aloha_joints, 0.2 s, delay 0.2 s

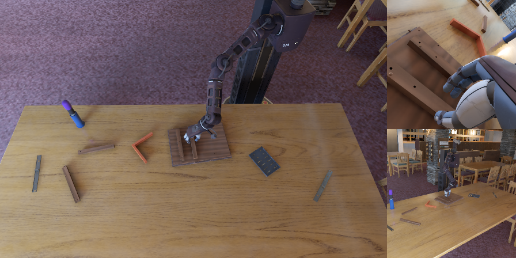R joints 68 66 -104 50 62 -58 102, 410 -638 50, -1 -1 -100, -13 -99 1, 27, tips 12 20 105, 20 59 106, 5 59 106, -8 34 55, -18 33 50. Torso joints 672. Base. Camera 1006 -828 1180, -50 16 -85, 28 96 2
[1.184, 1.153, -1.816, 0.866, 1.087, -1.021, 1.775, 0.33, 0.012, 0.020, 0.105, 0.020, 0.059, 0.106, 0.005, 0.059, 0.106, -0.008, 0.034, 0.055, -0.018, 0.033, 0.050, 0.672, 0.000, 0.000, 0.000]

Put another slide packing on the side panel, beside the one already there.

[1.239, 1.202, -1.801, 0.944, 1.058, -1.083, 1.767, 0.33, 0.012, 0.020, 0.105, 0.020, 0.059, 0.106, 0.005, 0.059, 0.106, -0.008, 0.034, 0.055, -0.018, 0.033, 0.050, 0.672, 0.000, 0.000, 0.000]
